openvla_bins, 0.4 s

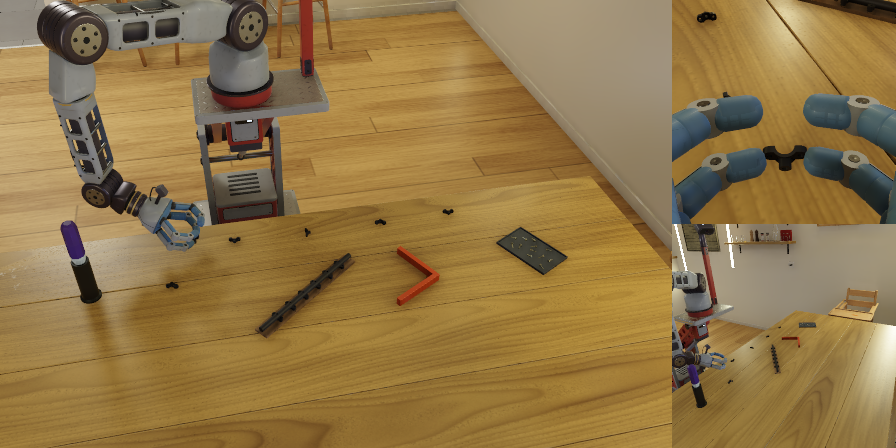R -333 26 1617, 88 45 17, -18 62 -76, 22, tips 18 -19 131, 18 19 131, -18 20 131, -18 -19 131. Base. Camera 1125, 1 -76 -64

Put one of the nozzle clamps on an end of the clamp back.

128 128 128 128 128 128 44 128 128 128 128 128 128 128 127 127 128 128 128 128 159 128
